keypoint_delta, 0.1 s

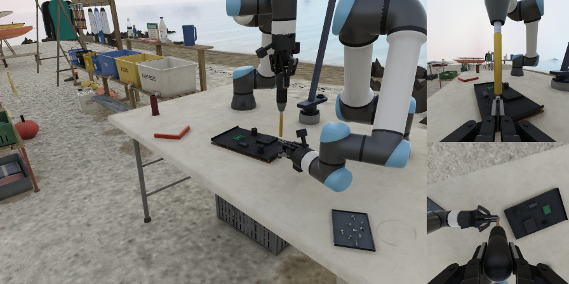R 217 260 1049, 0 100 0, -39 1 92, 36. L 224 493 1031, -39 0 92, 92 0 39, 3. Camera 590, -2 41 91, 100 6 0

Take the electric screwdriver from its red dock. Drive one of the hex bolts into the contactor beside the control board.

R500501500494501515506500486 L500500500504500502496500498
